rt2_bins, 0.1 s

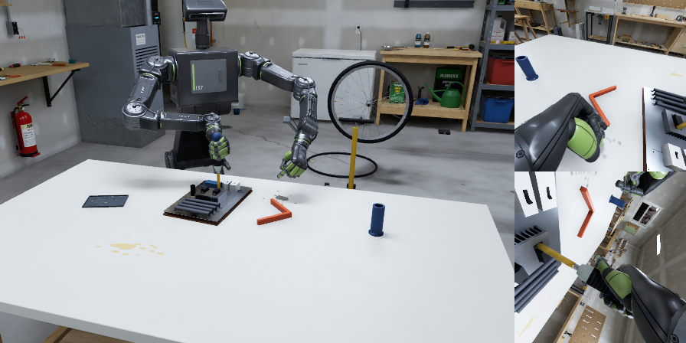R 595 -163 940, 61 -74 -28, 76 65 -6, 0, tips 64 97 77, 21 31 75, 5 28 63, -11 28 59, -27 38 70. L 638 96 858, -17 -62 -77, -98 15 10, 0, tips 21 -44 80, 17 -47 124, 6 -44 74, -10 -40 66, -22 -38 60. Base. Camera 2036 -600 1476, -86 37 -36, 39 92 0

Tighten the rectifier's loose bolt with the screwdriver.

0 128 128 128 128 128 128 254 128 128 128 128 128 128 128 128 128 128 128 128 128 128 128 128 128 128 128 128 128 255 128 128 128 128 128 128 128 128 128 128 128 128 128 128 128 128 128 128
